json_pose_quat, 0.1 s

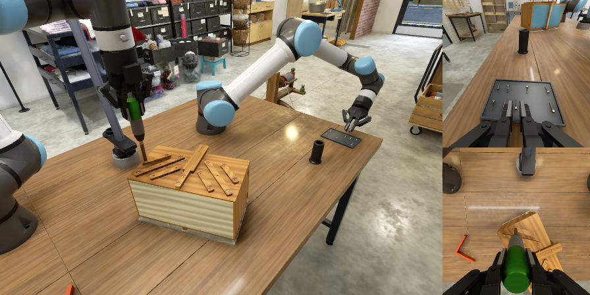R 289 -53 347, -2 1 -100, 0 100 1, 31. L 579 792 42, 4 -85 -52, -100 -5 0, 10. Camera 854 -306 619, -58 58 -57, 72 70 -3
{"right": {"position": [0.289, -0.053, 0.347], "rotation": [0.012, 0.001, -1.000, -0.007], "gripper": 0.031}, "left": {"position": [0.579, 0.792, 0.042], "rotation": [0.337, 0.632, -0.602, 0.353], "gripper": 0.010}}

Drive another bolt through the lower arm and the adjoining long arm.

{"right": {"position": [0.290, -0.052, 0.347], "rotation": [0.005, 0.001, -1.000, -0.007], "gripper": 0.021}}
